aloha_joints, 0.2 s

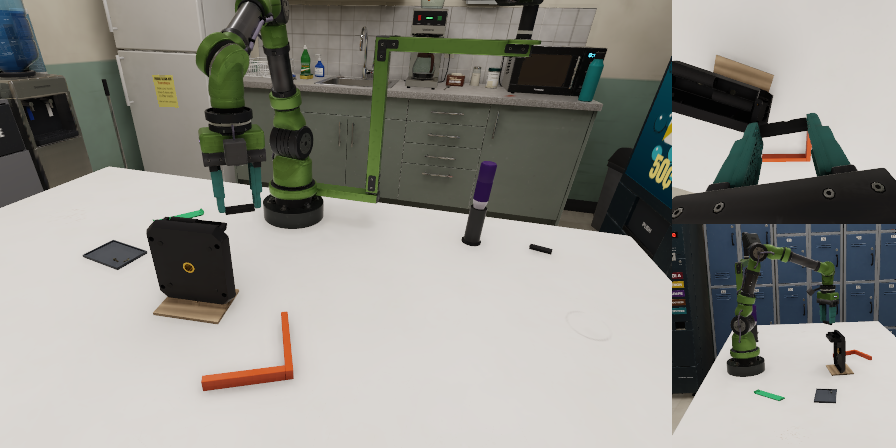R joints 13 10 24 102 -28 82 -48, 372 50 210, -1 0 -100, -59 81 1, 48. Camera 877 353 468, -86 -22 -47, -26 96 3
[0.235, 0.182, 0.415, 1.783, -0.485, 1.424, -0.833, 0.51]

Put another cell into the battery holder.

[0.276, 0.179, 0.364, 1.783, -0.485, 1.423, -0.769, 0.46]
